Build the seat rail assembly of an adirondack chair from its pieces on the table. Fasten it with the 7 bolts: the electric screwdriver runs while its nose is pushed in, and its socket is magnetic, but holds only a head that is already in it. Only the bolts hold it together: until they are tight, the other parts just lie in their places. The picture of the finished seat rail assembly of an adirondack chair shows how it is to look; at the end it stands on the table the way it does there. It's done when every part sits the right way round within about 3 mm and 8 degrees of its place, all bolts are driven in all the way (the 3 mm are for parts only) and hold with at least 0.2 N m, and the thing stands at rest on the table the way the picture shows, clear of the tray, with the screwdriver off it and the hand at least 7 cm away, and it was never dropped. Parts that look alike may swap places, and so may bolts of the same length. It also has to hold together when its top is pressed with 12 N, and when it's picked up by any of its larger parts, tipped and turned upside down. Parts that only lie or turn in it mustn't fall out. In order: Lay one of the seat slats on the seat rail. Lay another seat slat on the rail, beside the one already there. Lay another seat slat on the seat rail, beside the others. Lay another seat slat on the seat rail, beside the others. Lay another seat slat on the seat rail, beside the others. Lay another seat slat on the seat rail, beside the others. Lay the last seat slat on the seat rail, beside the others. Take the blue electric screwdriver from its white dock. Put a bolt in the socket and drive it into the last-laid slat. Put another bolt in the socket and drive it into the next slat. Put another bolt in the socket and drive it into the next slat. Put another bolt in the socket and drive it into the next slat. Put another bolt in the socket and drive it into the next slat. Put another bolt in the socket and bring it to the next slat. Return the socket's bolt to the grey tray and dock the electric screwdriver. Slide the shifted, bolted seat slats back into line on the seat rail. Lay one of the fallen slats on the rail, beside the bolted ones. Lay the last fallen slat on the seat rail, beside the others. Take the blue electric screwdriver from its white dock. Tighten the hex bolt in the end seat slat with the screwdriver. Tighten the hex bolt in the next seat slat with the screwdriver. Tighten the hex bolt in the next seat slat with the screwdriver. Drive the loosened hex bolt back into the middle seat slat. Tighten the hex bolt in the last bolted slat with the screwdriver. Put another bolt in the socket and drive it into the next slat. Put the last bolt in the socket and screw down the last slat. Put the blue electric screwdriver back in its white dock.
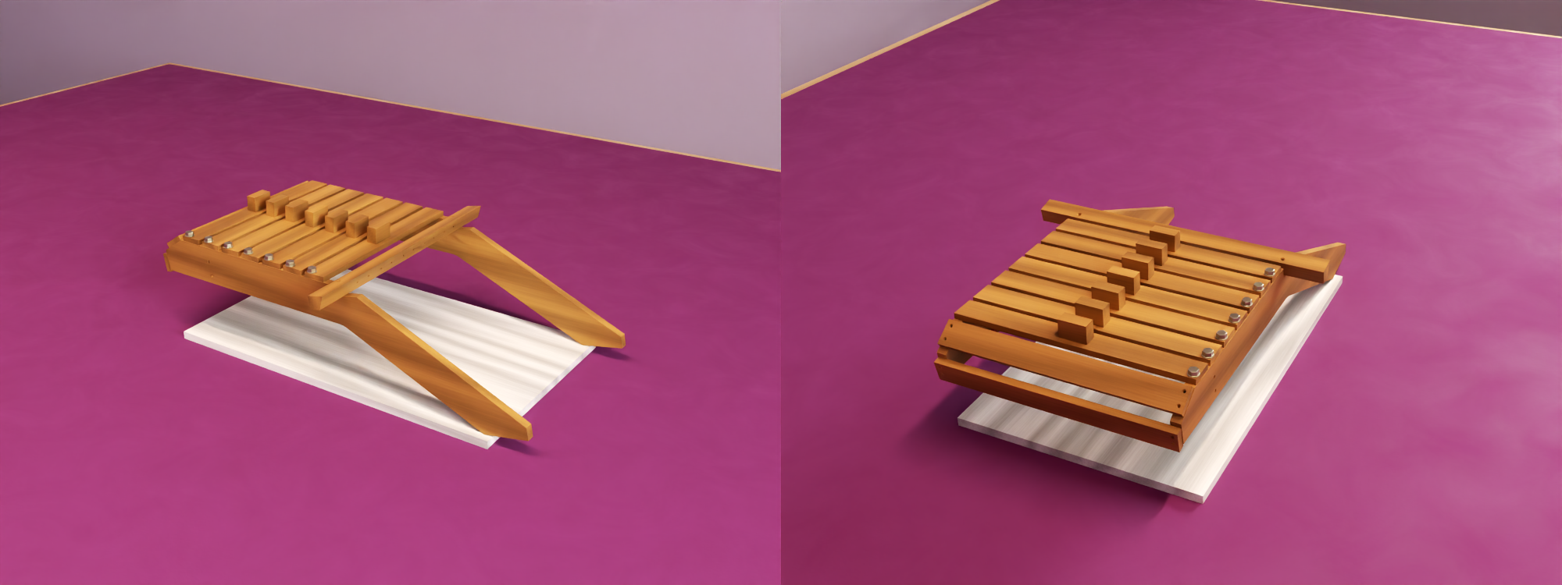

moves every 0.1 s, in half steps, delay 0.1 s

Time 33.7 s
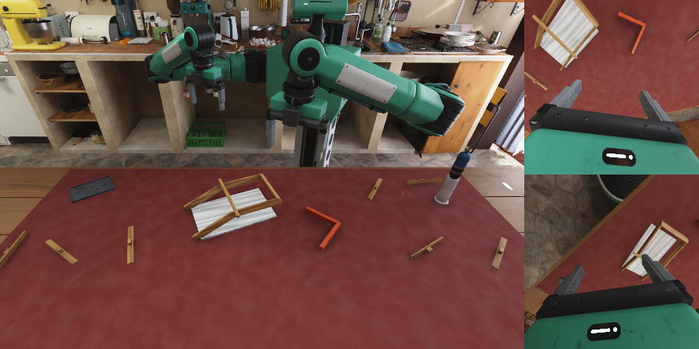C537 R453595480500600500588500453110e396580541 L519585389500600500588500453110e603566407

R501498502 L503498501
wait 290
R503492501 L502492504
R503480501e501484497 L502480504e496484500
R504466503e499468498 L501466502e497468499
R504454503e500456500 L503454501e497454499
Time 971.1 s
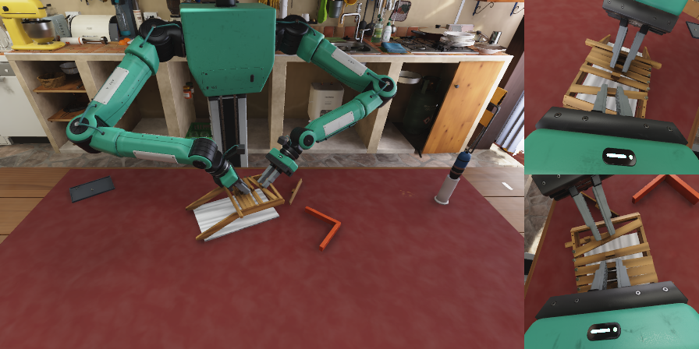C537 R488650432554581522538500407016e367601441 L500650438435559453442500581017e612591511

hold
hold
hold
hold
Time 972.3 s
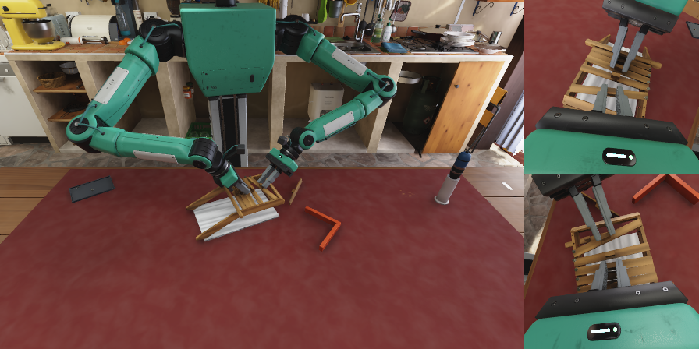C537 R488650432554581522538500407016e367601441 L500650438435559453442500581017e612591511

hold
hold
hold
hold
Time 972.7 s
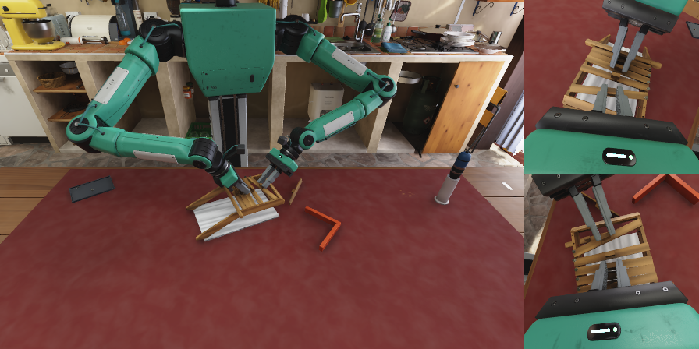C537 R488650432554581522538500407016e367601441 L500650438435559453442500581017e612591511

hold
hold
hold
hold
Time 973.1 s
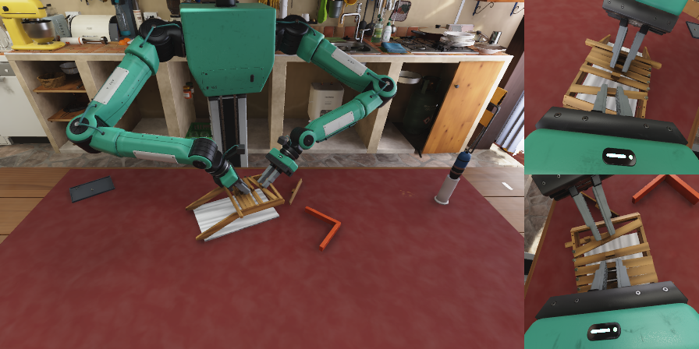C537 R488650432554581522538500407016e367601441 L500650438435559453442500581017e612591511

hold
hold
hold
hold
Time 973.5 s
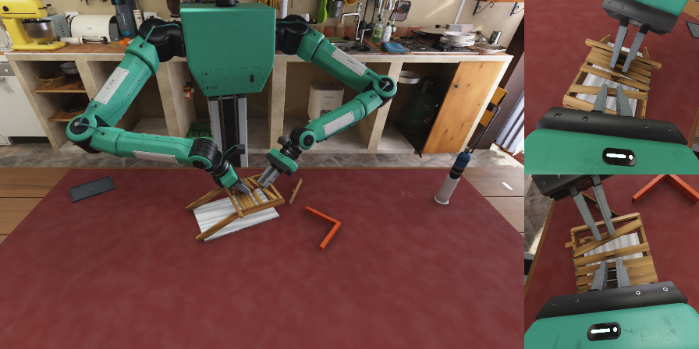C537 R488650432554581522538500407016e367601441 L500650438435559453442500581017e612591511

hold
hold
hold
hold
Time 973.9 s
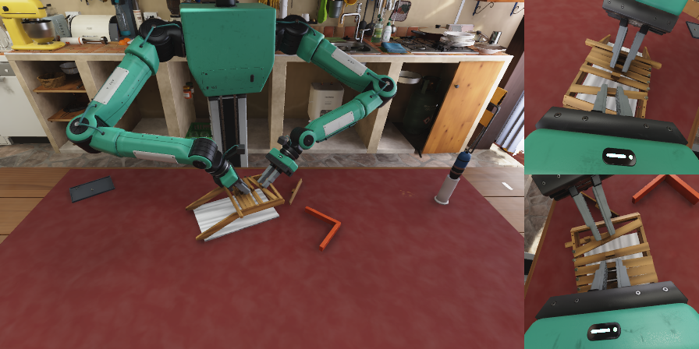C537 R488650432554581522538500407016e367601441 L500650438435559453442500581017e612591511

hold
hold
hold
hold
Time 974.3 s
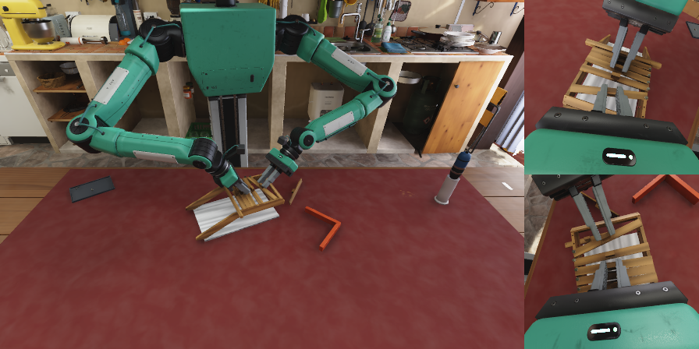C537 R488650432554581522538500407016e367601441 L500650438435559453442500581017e612591511

hold
hold
hold
hold
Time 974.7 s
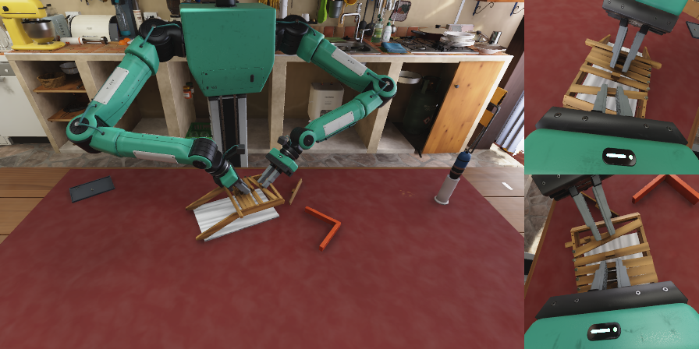C537 R488650432554581522538500407016e367601441 L500650438435559453442500581017e612591511

hold
hold
hold
hold
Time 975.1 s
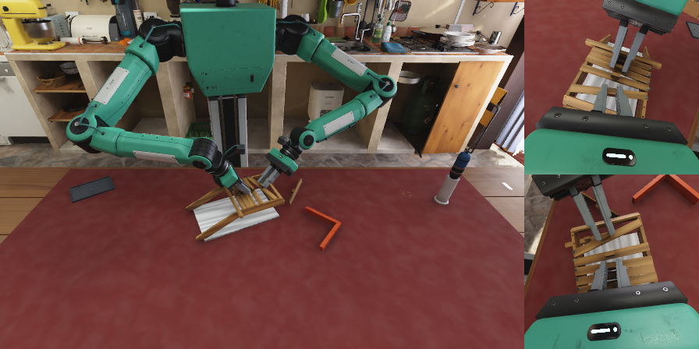C537 R488650432554581522538500407016e367601441 L500650438435559453442500581017e612591511

hold
hold
hold
hold
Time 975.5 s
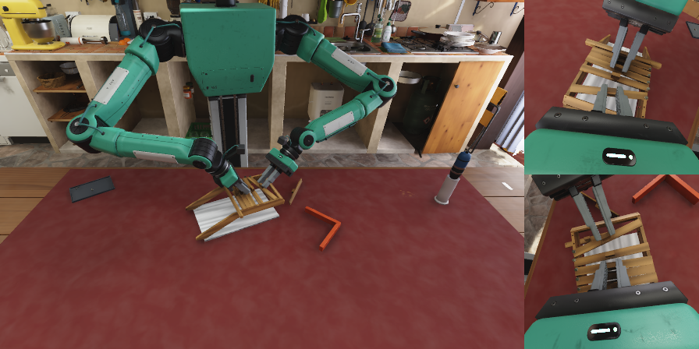C537 R488650432554581522538500407016e367601441 L500650438435559453442500581017e612591511

hold
R502500499
R504500500500498500500
R507502501
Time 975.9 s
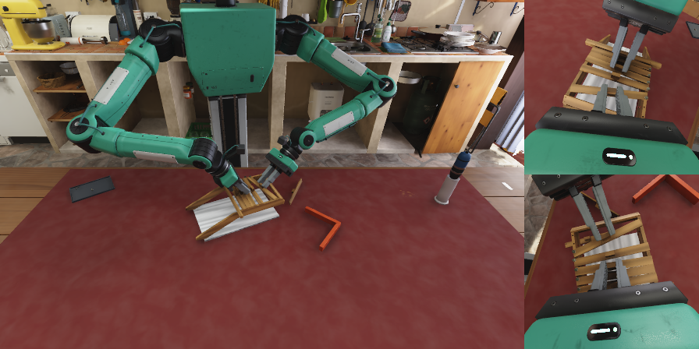C537 R488650432554581523539500408016e368601441 L500650438435559453442500581017e612591511

R507502501500498500500e510496493
R508502503500498500500
R508500503
R508500503500500500500
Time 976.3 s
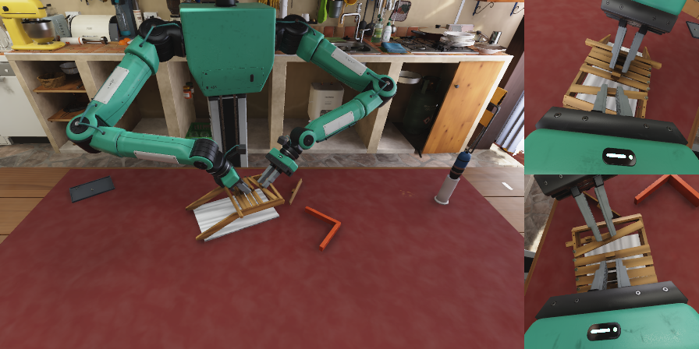C537 R488650433553581524541500409016e369601440 L500650438435559453442500581017e612591511

hold
hold
hold
hold
